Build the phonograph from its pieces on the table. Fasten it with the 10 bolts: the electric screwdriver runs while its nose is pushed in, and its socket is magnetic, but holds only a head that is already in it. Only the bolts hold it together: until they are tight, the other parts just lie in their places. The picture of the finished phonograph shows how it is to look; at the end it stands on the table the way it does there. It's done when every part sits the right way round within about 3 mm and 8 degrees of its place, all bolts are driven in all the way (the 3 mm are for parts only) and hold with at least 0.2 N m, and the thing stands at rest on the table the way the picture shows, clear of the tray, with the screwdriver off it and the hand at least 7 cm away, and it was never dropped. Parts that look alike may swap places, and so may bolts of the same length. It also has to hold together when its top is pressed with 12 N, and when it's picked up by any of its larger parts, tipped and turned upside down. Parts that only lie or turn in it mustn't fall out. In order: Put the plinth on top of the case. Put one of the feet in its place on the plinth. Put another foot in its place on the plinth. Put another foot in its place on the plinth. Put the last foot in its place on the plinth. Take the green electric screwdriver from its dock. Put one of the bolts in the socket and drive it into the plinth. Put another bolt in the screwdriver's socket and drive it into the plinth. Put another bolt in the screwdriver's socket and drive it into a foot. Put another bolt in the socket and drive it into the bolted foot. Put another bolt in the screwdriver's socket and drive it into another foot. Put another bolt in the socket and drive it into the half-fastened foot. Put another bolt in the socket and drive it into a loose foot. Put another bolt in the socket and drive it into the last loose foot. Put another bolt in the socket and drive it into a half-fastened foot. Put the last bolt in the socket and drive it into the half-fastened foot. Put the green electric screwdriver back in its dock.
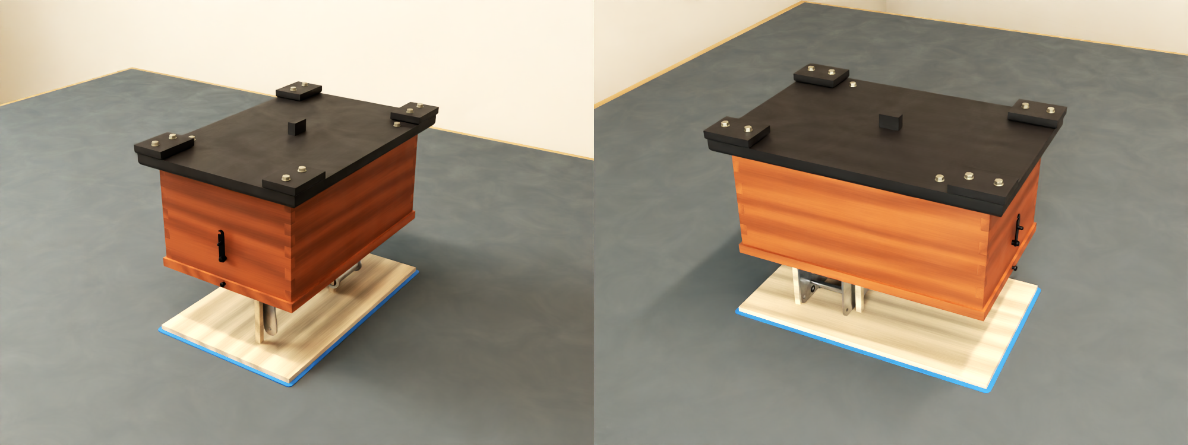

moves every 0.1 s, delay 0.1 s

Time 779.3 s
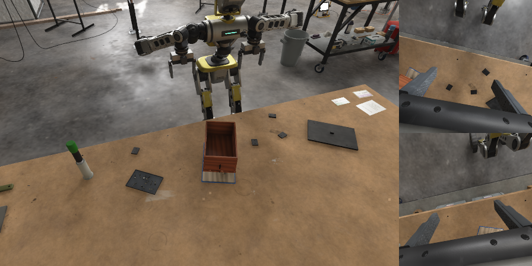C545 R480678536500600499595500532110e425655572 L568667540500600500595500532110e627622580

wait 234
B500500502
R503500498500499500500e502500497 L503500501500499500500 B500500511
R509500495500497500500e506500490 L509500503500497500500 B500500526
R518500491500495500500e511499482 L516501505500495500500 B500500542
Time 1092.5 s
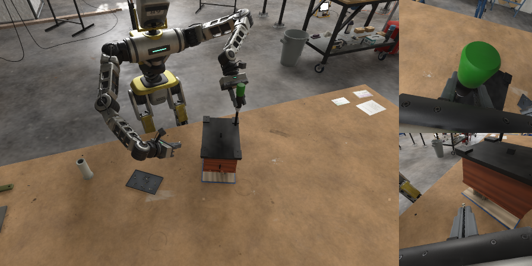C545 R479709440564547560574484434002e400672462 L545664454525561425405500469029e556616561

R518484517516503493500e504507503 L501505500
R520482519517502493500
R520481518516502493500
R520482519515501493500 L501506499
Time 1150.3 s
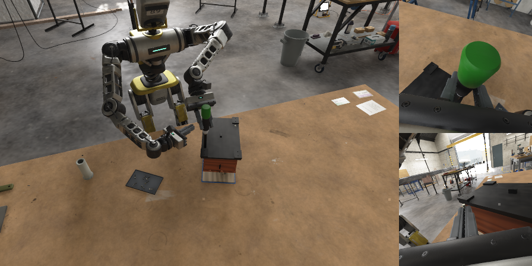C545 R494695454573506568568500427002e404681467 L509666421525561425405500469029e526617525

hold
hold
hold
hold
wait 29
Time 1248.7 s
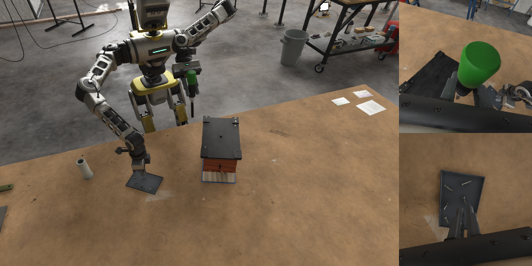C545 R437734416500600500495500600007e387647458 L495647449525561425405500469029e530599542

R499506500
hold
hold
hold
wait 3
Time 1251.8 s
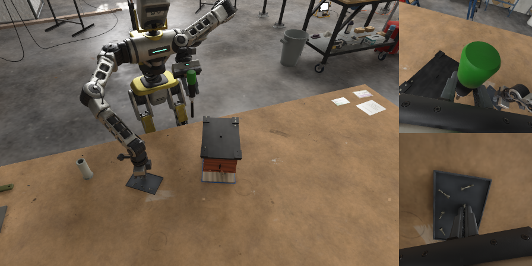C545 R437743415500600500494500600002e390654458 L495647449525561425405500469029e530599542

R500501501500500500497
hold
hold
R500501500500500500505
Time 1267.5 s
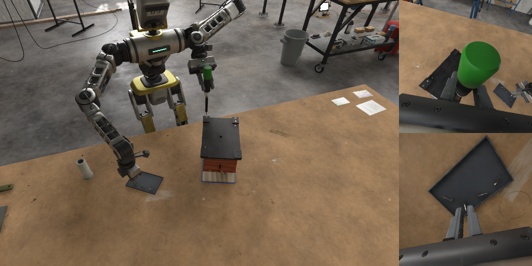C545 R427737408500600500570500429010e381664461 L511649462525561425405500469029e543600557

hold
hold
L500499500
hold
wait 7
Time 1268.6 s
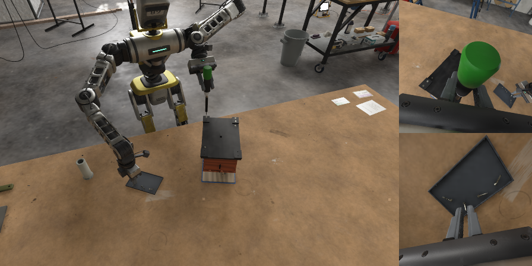C545 R427737408500600500570500429010e381664461 L511649462525561425405500469029e543600557

hold
hold
hold
hold
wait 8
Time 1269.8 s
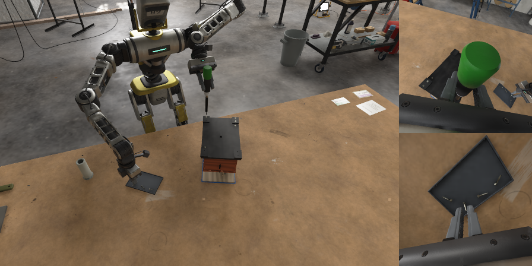C545 R427737408500600500570500429010e381664461 L511649462525561425405500469029e543600557

hold
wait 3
R500503500 L500502501
R501509501500502500500 L500509501
R501513501 L500514501
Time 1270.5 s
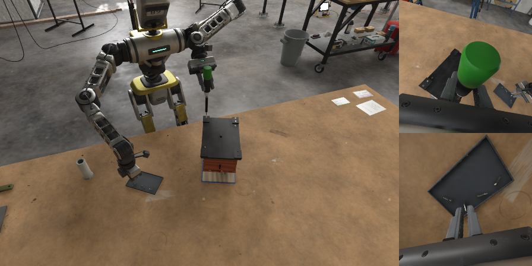C545 R427738408500600500570500428010e382664461 L511650462525561425405500469029e544600556

R500513501500501500500 L500514500
R499509500 L499512500
R500504500 L499509500
R500501500500500500503 L500505500
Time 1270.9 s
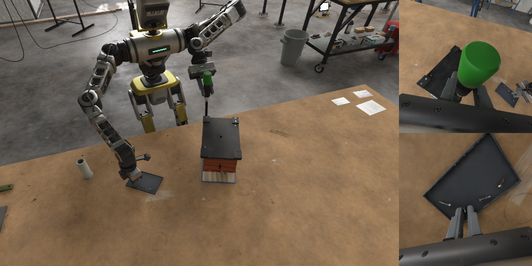C545 R427742408500600500569500427010e383666461 L511656462525561425405500469029e544602554

R500500500500500500503 L500503501
R500500501500500500503 L500502501
R500500501500500500496 L500502501
R500499501 L500502501
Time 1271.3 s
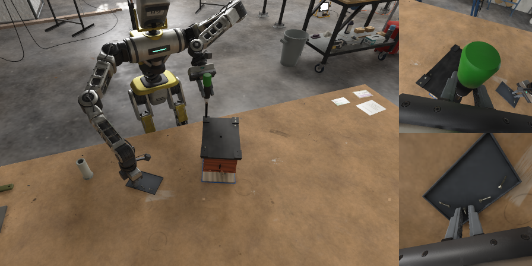C545 R427743408500600500569500427008e383666461 L511658462525561425405500469029e545603554

R501499504 L500502500
R501498506 L500501500
R500499504
hold
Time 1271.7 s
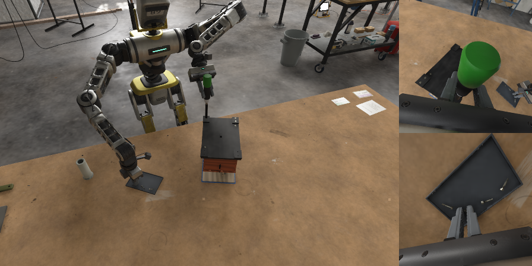C545 R427742410500600500569500427008e382666462 L511659462525561425405500469029e545604553

R500500500500500500505
R499500500
R497501498
R496501497500500500497
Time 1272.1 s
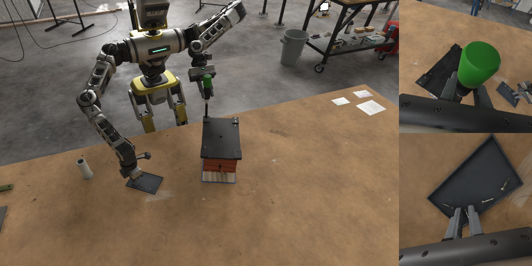C545 R427742410500600500569500427013e381666462 L511659462525561425405500469029e545604553

R497502498
R499503499
hold
hold
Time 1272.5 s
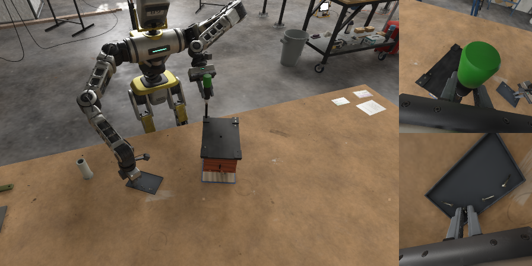C545 R426743409500600500569500427010e382666462 L511659462525561425405500469029e545604553

hold
hold
hold
hold
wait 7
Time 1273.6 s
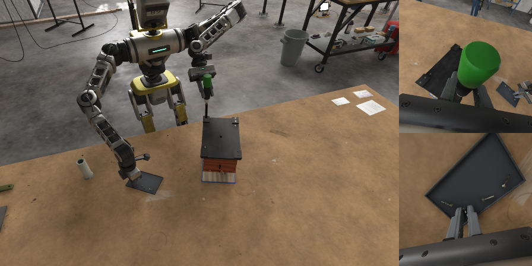C545 R426743409500600500569500427010e382666462 L511659462525561425405500469029e545604553

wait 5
R500500500500500500497 L500500500
L500501500
L500503500
R499501500500500500497 L500504501e498499499
L500503501
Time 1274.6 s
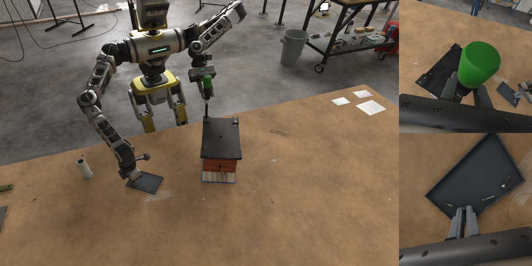C545 R426743409500600500569500427006e382666462 L511660462525561425405500469029e545604553

L500502500
R500500500500500500505 L500502500
L500501500
L500501500
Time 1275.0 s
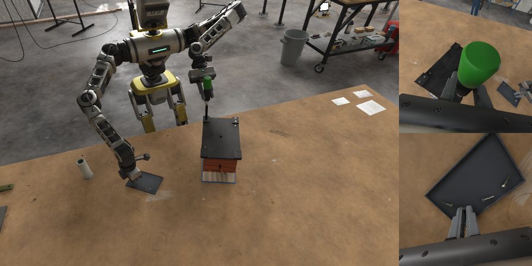C545 R426743409500600500569500427006e382666462 L511661462525561425405500469029e545604553

hold
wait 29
L500502500
L500503500
L500504500
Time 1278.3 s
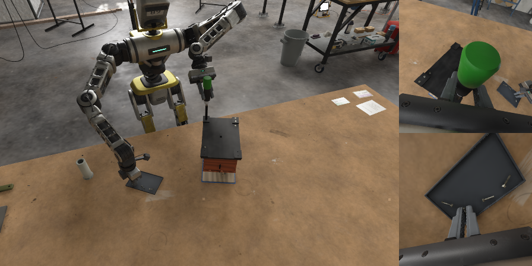C545 R426743409500600500569500427006e382666462 L511661462525561424405500469029e545604553

L500505500
L500505500
hold
hold
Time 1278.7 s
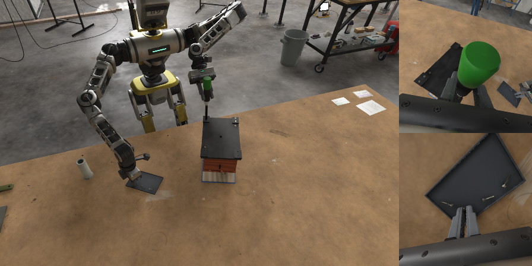C545 R426743409500600500569500427006e382666462 L511662462525561424405500469029e545605552

hold
hold
L500504499
hold
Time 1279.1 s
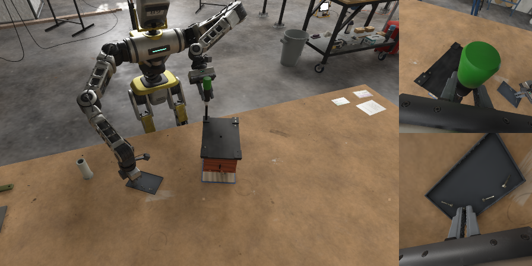C545 R426743409500600500569500427006e382666462 L511662462525561424405500469029e545605552

L500504499
hold
hold
L500504499
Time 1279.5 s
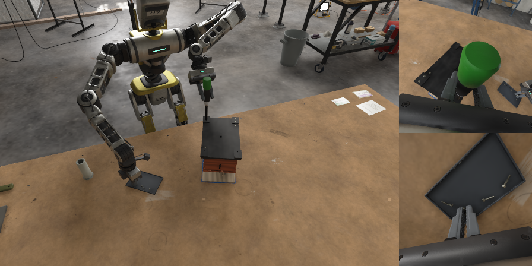C545 R426743409500600500569500427006e382666462 L511662462525561425405500469029e545605552

hold
L500504500
hold
L501505500
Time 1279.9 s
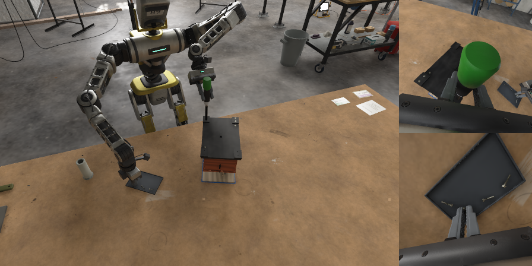C545 R426743409500600500569500427006e382666462 L511662462525561424405500469029e545605552

hold
R500501499
hold
hold
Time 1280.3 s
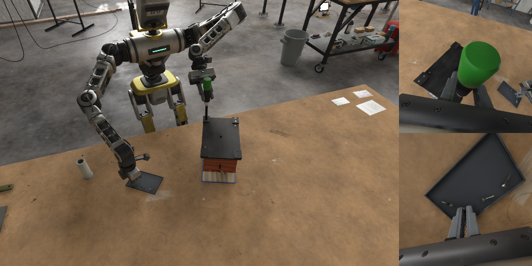C545 R426743409500600500569500427006e382666462 L511662462525561424405500469029e545605552

hold
L501505499
hold
hold
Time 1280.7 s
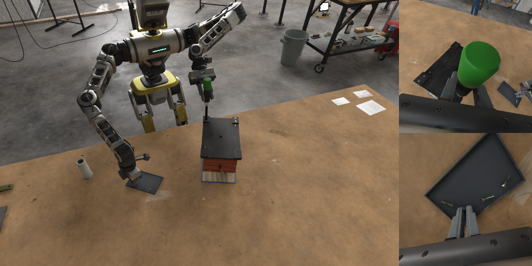C545 R426743409500600500569500427006e382666462 L511663462525561424405500469029e545605552

hold
L500505499
hold
L500504500
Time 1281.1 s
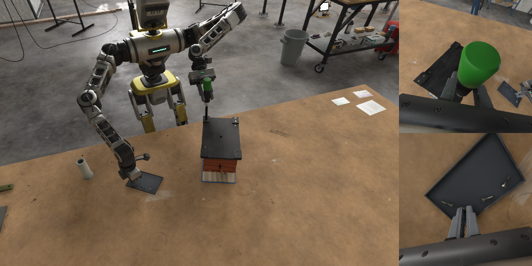C545 R426743409500600500569500427006e382666462 L511663462525561425405500469029e545605552

hold
L501505500
L501505499
hold
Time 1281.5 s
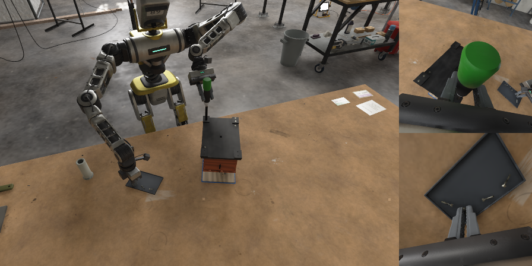C545 R426743409500600500569500427006e382666462 L511663462525561424405500469029e545605552

hold
hold
hold
hold
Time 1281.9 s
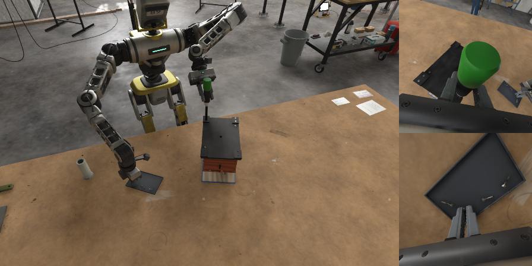C545 R426743409500600500569500427006e382666462 L511663462525561424405500469029e545605552

L500505499
hold
hold
hold
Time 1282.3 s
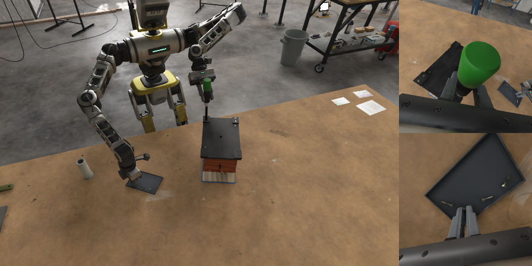C545 R426743409500600500569500427006e382666462 L511663462525561425405500469029e545605551

L501505500
hold
hold
hold
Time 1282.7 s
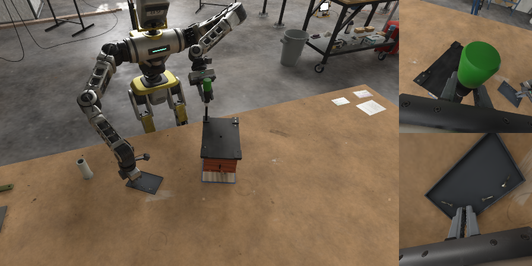C545 R426743409500600500569500427006e382666462 L511664462525561424405500469029e545606552

hold
hold
L500505499
hold
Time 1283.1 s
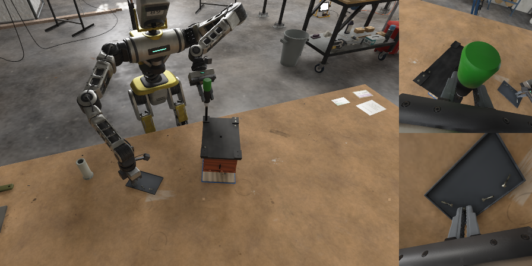C545 R426743409500600500569500427006e382666462 L511664462525561424405500469029e545606552

hold
hold
hold
hold
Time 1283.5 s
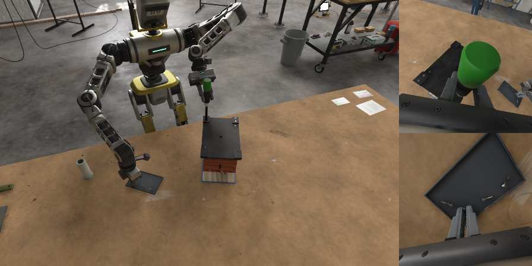C545 R426743409500600500569500427006e382666462 L511664462525561425405500469029e545606551

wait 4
R500500500500500500515
R500500500500500500503
hold
hold
hold
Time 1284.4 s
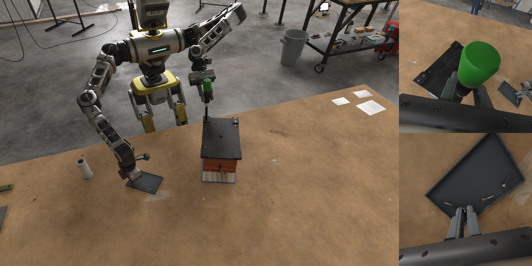C545 R426743409500600500569500427008e382666462 L511664462525561425405500469029e545606551

hold
hold
hold
hold
R500501500
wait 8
R500496500 L501501500
R501487500 L501494500
R501479500 L500485500
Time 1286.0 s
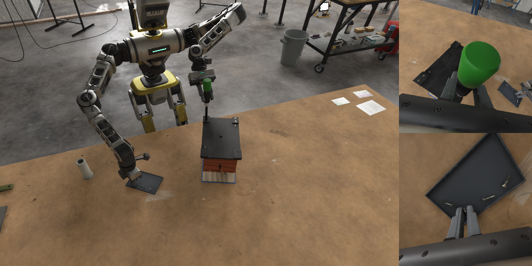C545 R426742409500600500569500427008e381666462 L511663462525561424405500469029e545605552

R500474500 L498474499e494487507
R499481500 L491467494
R499500500 L481473485
R500513499 L475481478
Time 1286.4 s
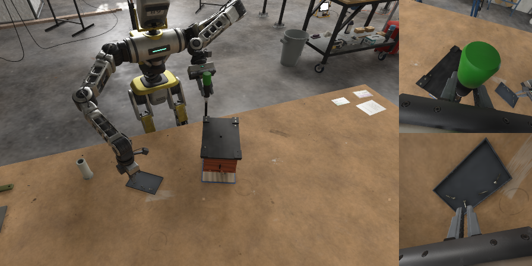C545 R426733409500600500569500427008e379662461 L510654461525561425405500469029e543601553

R500510500 L473486477e474492478
L475488481
L480491487
L488496492
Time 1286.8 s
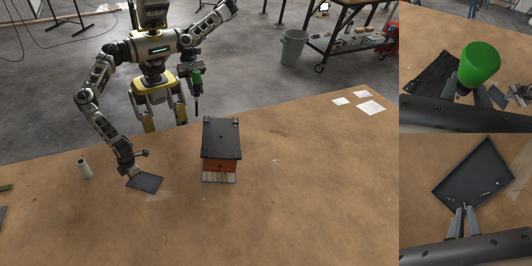C545 R426736409500600500569500427008e380663461 L499647452525561425405500469029e533598545

L495498496
hold
R500500500
hold
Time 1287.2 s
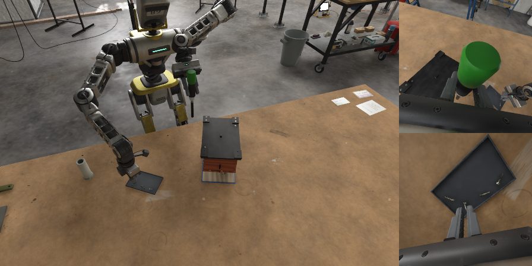C545 R426736409500600500569500427008e379663461 L495646450525561425405500469029e530598542

hold
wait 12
R500500500500500500505
hold
R500502500
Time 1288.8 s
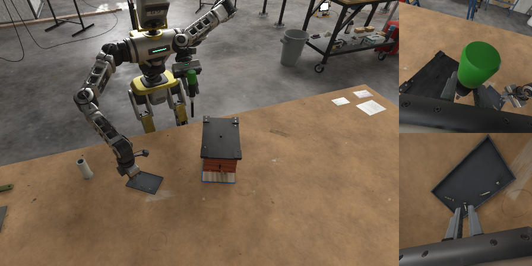C545 R426736409500600500569500427013e380663461 L495647450525561425405500469029e530598542

R500509500500501500497
R500514501500502500500
R500514501
R501509500
